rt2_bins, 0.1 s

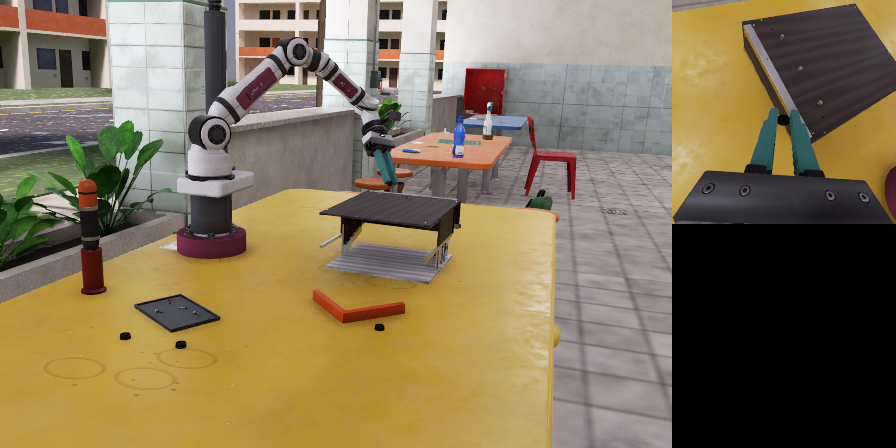R 382 268 929, 44 -49 -75, -58 -80 18, 16. Camera 773 -1317 1193, -31 92 -23, 94 33 3

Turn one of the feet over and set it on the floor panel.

0 126 123 132 121 116 127 225
